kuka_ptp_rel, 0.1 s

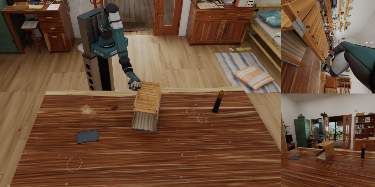R joints 27 31 120 -35 -46, 590 -286 233, 27 -63 -73, 96 16 23, 0, tips 18 39 106, 19 52 108, 7 43 72. Torso joints 666. Base. Camera 1321 -1146 1282, -44 57 -69, 79 62 1

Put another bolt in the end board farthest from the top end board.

PTP_REL {A1 -0.64, A2 -0.32, A3 0.94, A4 -0.85, A5 -0.98}
